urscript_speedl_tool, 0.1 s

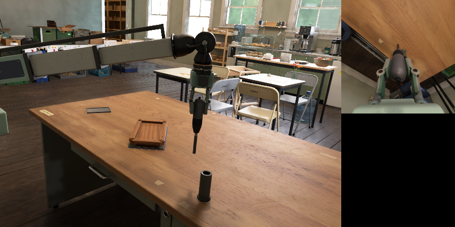R 114 285 945, 0 100 0, 100 0 4, 34. Base. Camera 578, 2 31 95, 100 -6 0

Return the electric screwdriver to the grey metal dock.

speedl(in_tool([-0.190, 0.070, 0.000, 0.00, 0.00, 0.00]), a=5)
rq_move(190)
set_base([0.000, 0.000, 0.00])
